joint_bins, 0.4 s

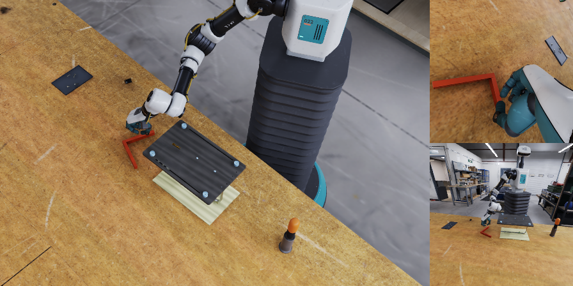R joints -7 40 89 11 -84 97, 321 -547 67, 3 15 -99, -6 -99 -15, 0, tips 17 36 107, 18 58 108, 6 43 74, -10 40 66, -22 39 59. Torso joints 436. Base. Camera 1435 -63 1703, -57 -10 -81, -24 97 5

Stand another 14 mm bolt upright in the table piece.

128 128 127 128 129 128 0 128 128 128 128 128 128 128 128 128 128 128 128 128 128 128 128 119 113 128
